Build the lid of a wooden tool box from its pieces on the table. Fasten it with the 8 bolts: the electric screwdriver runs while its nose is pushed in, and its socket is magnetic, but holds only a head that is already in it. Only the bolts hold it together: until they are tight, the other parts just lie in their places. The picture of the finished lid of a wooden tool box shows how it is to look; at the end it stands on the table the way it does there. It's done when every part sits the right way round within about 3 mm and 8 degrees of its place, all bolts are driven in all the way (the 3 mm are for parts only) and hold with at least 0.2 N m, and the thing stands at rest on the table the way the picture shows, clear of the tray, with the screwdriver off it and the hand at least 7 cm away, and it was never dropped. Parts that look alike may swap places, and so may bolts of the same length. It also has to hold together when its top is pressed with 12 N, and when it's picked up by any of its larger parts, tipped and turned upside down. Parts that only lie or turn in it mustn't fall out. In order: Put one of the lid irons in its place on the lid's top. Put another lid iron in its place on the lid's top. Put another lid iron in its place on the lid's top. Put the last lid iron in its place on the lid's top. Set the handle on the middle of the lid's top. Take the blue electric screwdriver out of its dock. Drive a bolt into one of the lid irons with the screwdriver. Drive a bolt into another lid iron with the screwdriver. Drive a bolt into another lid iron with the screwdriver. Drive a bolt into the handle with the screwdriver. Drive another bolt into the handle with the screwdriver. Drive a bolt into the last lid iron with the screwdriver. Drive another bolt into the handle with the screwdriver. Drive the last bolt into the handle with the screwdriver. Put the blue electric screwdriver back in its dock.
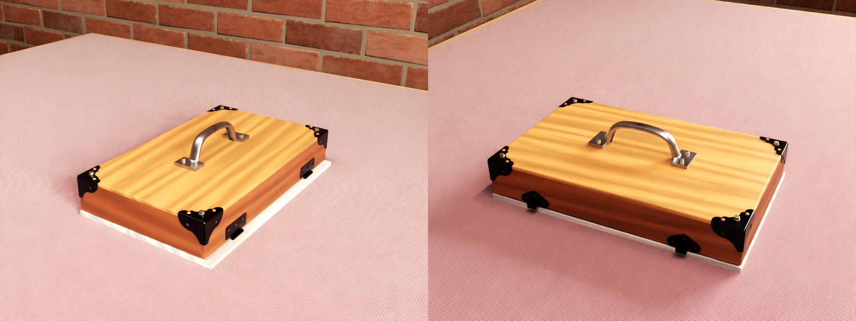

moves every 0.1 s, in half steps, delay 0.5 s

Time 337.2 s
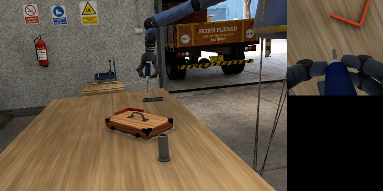C513 R502569669486598487408492539020t500478658i515519660m485522660e602448732

R531530573509518496500
R525528556507514496500
R519524537
R510516518502502500500
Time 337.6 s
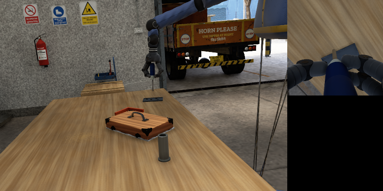C513 R511572692492600497418495557020t500478658i515519660m485522660e609447736

R506508507
hold
hold
hold
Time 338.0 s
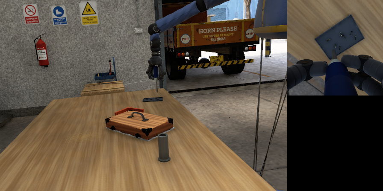C513 R518580709497600503426495568020t500478657i515519660m485522660e614449738

hold
hold
hold
hold
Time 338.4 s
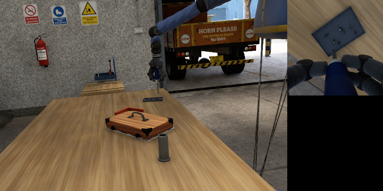C513 R519583712497600504427495568020t500478657i515519660m485522660e615450738

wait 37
R501496498
R494498493
R485502487
R476504483
R473508482e463508482
R470508478i500490495
R471506480
R471506480
